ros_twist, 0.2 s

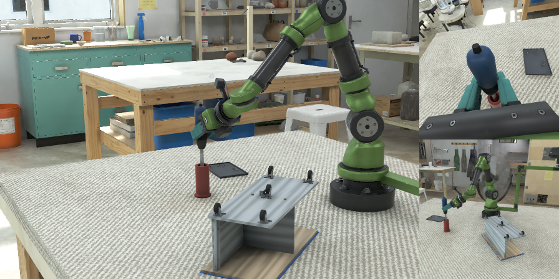R 341 -267 181, 10 -84 -53, -99 -12 0, 33. Camera 1087 1149 540, -46 -85 -23, -88 48 -2

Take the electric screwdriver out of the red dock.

twist: {linear: {x: -0.003, y: 0.005, z: 0.173}, angular: {x: -0.01, y: -0.03, z: 0.00}}
gripper: {position: 0.023}
